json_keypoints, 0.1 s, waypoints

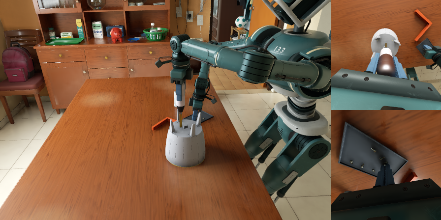R 413 -169 16, 15 -2 -99, 14 99 0, 2. L 513 113 293, -1 0 -100, -38 -93 0, 36. Base. Camera 595 1004 716, -2 -88 -48, -100 3 -3
{"right": {"points": [394.8, -166.8, 135.0, 411.6, -180.1, 16.4, 414.6, -158.6, 16.4]}, "left": {"points": [514.4, 113.5, 412.5, 502.7, 87.5, 292.6, 523.9, 139.3, 292.4]}, "base": [0.0, 0.0, 0.000]}

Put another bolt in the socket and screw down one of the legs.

{"right": {"points": [397.8, -157.1, 170.5, 411.6, -170.6, 51.6, 416.3, -151.2, 51.6]}, "left": {"points": [514.2, 113.5, 413.5, 509.3, 103.9, 293.5, 517.0, 122.9, 293.4]}, "base": [0.0, -0.1, 0.000]}
